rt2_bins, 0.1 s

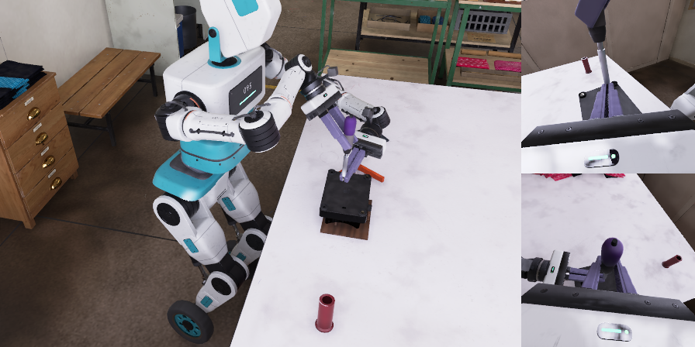R 490 -12 1058, 70 -9 -71, -13 -99 0, 29. L 486 1 923, -6 -95 -32, -100 6 0, 4. Base. Camera 853 -1211 1883, -38 70 -61, 88 48 0

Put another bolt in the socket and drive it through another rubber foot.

0 128 128 128 128 128 128 254 128 128 128 128 128 128 254 128 128 128
